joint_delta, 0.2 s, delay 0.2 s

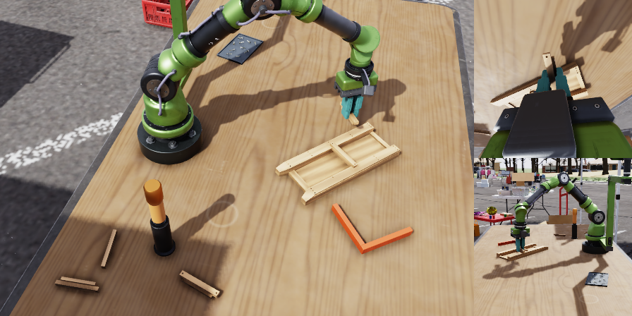R joints -6 40 23 88 -39 64 -100, 455 168 67, 5 -4 -100, 88 48 2, 15. Camera 374 -795 888, -16 65 -74, 97 24 1

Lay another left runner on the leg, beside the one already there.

R581541509447469509284492
